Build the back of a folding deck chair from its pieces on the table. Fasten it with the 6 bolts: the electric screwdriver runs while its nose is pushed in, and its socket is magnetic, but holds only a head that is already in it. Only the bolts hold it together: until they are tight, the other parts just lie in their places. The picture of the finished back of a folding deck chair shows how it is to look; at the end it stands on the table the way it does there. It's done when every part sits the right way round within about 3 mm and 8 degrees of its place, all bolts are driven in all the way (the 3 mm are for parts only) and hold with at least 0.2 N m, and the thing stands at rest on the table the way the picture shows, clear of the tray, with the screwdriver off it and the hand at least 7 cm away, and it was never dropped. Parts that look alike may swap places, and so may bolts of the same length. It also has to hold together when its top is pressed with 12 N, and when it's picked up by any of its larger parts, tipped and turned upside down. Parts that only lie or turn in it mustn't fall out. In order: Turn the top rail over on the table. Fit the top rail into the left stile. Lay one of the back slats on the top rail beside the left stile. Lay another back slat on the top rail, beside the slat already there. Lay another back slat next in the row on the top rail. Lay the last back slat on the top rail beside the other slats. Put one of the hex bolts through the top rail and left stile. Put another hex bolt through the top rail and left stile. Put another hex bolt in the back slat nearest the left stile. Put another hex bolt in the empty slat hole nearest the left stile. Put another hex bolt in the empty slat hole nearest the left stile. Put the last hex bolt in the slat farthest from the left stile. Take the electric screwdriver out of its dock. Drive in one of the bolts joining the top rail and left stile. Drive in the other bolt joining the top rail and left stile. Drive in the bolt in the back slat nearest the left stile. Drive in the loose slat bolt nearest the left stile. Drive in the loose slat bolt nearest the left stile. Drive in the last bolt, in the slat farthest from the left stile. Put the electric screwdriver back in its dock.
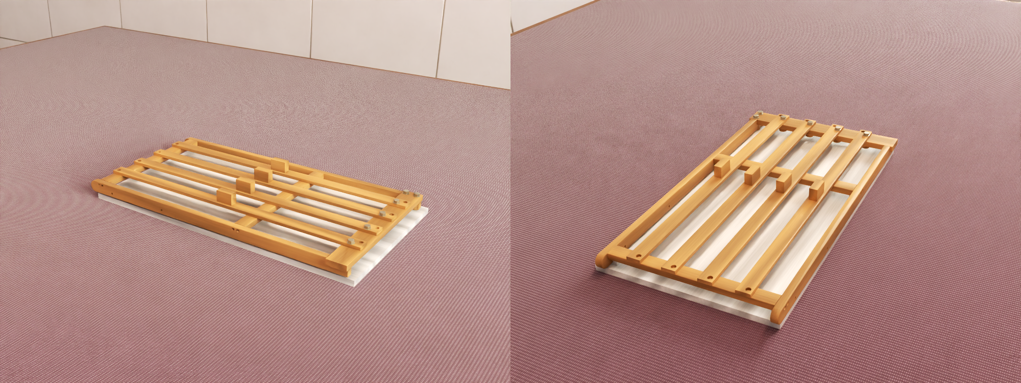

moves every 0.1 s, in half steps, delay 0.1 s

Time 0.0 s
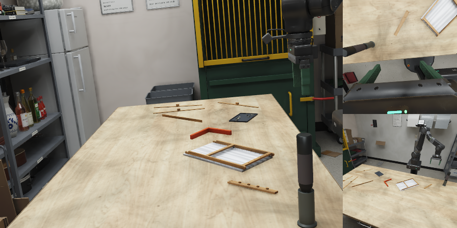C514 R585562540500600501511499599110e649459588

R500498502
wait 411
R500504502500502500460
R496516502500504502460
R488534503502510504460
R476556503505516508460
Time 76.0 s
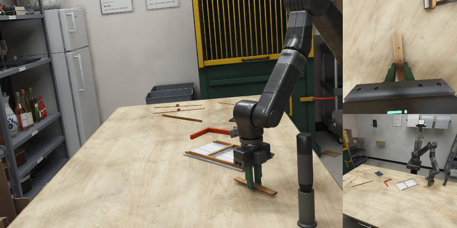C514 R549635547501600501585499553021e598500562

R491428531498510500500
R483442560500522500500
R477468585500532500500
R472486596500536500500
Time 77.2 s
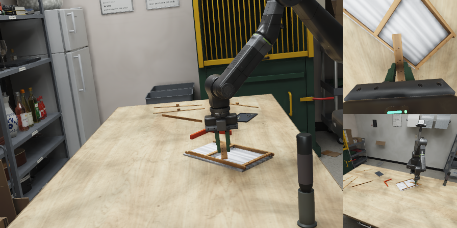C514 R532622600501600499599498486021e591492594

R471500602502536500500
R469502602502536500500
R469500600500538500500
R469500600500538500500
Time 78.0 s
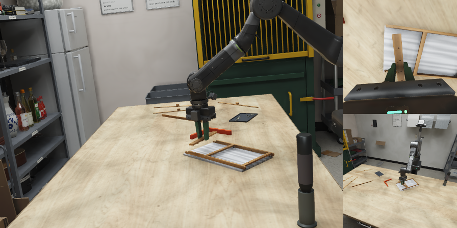C514 R517623647502600498573497432021e581503623

R478526573502528500500
R487528544502516502500
R496522517500506502500
R500514500
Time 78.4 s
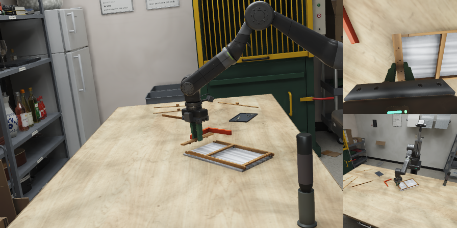C514 R513629657502600498563497422021e578509629

R500508498
hold
hold
hold
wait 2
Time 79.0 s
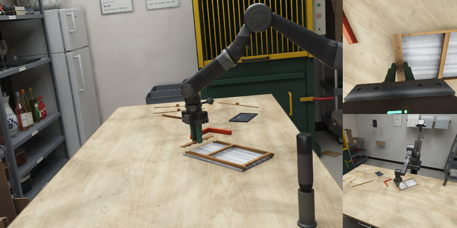C514 R513630657502600498563497422021e577511630

hold
hold
hold
hold
hold
R502500500
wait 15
R502498498
R507500493
R513504489
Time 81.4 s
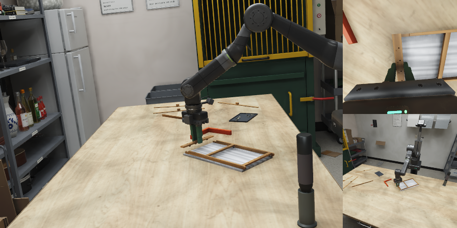C514 R513631657502600498563497422021e577511630

R515508486502502500500
R515512486
R511514489
R508512495
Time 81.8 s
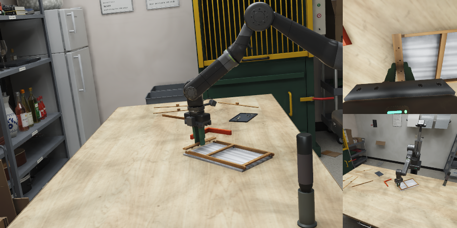C514 R516633655502600499562498422021e577510628

R504510498
R504508498
hold
hold
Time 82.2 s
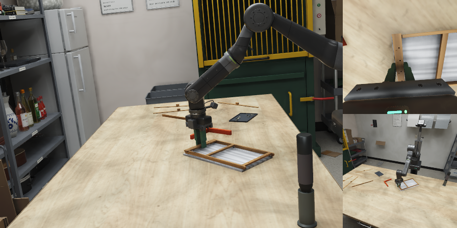C514 R516635654502600499562498422021e576511628

R502500500
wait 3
R502502500
hold
R502504500
hold
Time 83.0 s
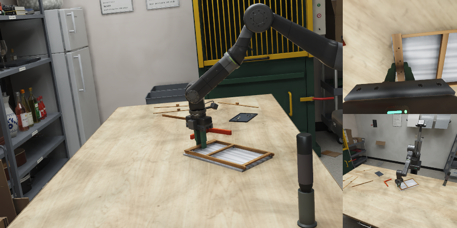C514 R516635654502600499562498422021e576511628

hold
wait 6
R502502500
hold
R502502500
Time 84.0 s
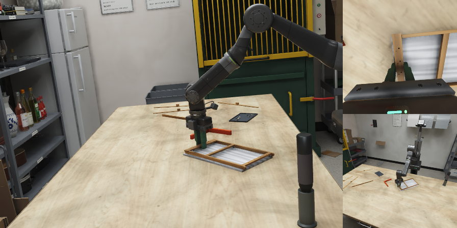C514 R516636654502600499562498422021e576512628

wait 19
R502502498
R504502496500498500500
R503502494
hold
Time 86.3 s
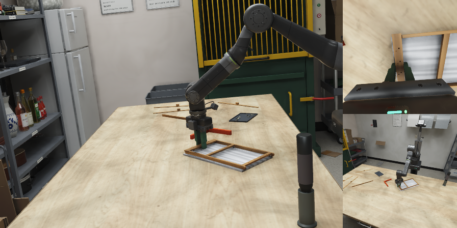C514 R517636654501600499563499422021e576511628

hold
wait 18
R504502496498498498500
hold
hold
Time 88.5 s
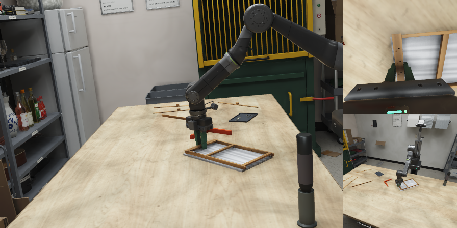C514 R517636653502600499563498423021e576511627

hold
hold
hold
hold
hold
hold
hold
hold
hold
hold
hold
hold
hold
hold
hold
hold
hold
hold
hold
hold
hold
hold
R503502494
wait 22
R504500496500498500510
hold
